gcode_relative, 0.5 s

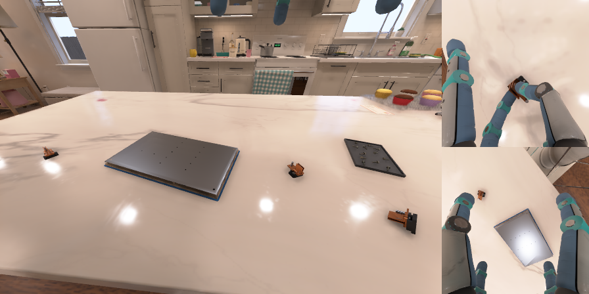R 351 -48 293, 0 0 -100, 0 100 0, 126, tips 0 -73 123, 72 0 123, 0 72 123, -72 0 123. L 333 786 33, -11 12 -99, 75 66 0, 2, tips 0 9 123, 83 0 119, 0 -7 123, -84 0 118. Base. Camera 166 8 256, 83 7 -56, 8 -100 0

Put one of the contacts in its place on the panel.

T2 G91 G1 X21.8 Y-20.0 Z44.3 A0.1 B-0.5 C3.3 S0.0
